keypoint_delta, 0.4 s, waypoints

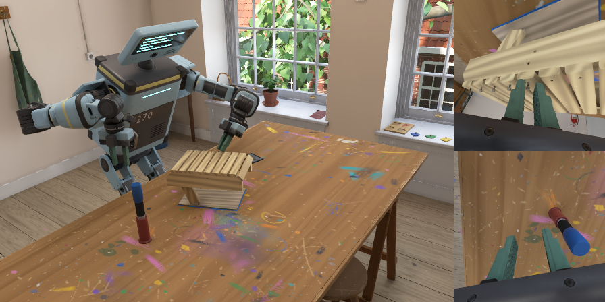R -408 589 1290, 0 100 0, 97 0 -25, 35. L -60 677 1573, -50 78 -37, 60 0 -80, 13. Base. Camera 868, -2 40 92, 100 6 0

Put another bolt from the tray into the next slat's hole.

R500500500 L502491501501503503501502503 B500500500
